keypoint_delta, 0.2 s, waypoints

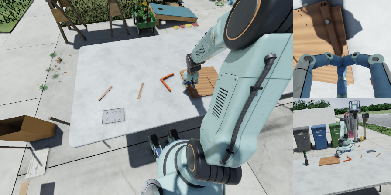R 313 594 440, 24 96 11, -83 15 54, 0, tips 0 -7 132, 7 4 133, -7 4 132. Base. Head -14 62. Camera 650, 0 88 47, 100 0 0

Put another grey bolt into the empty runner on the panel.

R528498512506500494507500497t500503498i496497496m504498497 E499499
